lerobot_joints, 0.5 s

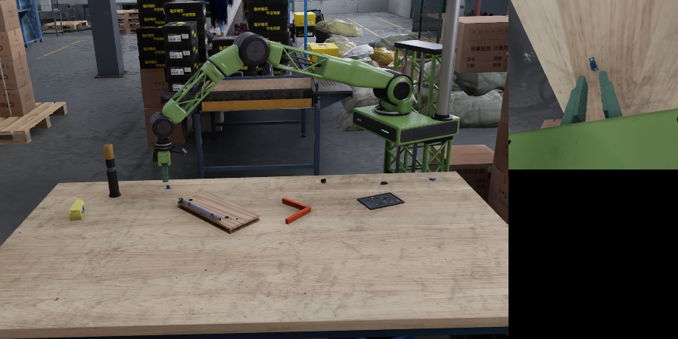R joints 4 68 63 -1 47 8, 1099 -79 35, 3 -2 -100, 20 98 -1, 21. Torso joints 700. Base. Camera 1462 1892 845, -33 -87 -37, -93 37 -3
{"j1.pos": 4.2, "j2.pos": 67.5, "j3.pos": 63.0, "j4.pos": -0.9, "j5.pos": 47.2, "j6.pos": 8.0, "grip.pos": 20, "t1.pos": 699.7, "forward.pos": 0.0, "left.pos": 0.0, "turn_left.pos": 0.0}

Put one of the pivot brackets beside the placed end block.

{"j1.pos": 4.1, "j2.pos": 68.9, "j3.pos": 61.2, "j4.pos": -0.2, "j5.pos": 49.7, "j6.pos": 1.2, "grip.pos": 20, "t1.pos": 699.7, "forward.pos": 0.0, "left.pos": 0.0, "turn_left.pos": 0.0}
